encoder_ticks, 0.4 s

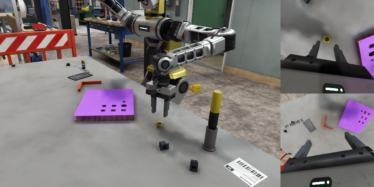R joints 138 28 -93 79 -50 116 -121, 379 -138 477, 0 0 -100, 0 100 0, 110. L joints 117 90 -130 105 -93 78 35, 344 465 73, 0 0 -100, 33 -94 0, 46. Torso joints 357. Base. Camera 838 1074 485, -50 -77 -39, -84 55 0
3614,2372,987,2946,1476,3365,668,110,3377,3074,571,3241,987,2933,2442,46,357,0,0,2048

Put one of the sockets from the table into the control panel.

3614,2372,987,2946,1476,3365,668,110,3368,3069,566,3234,988,2919,2445,41,357,0,0,2048
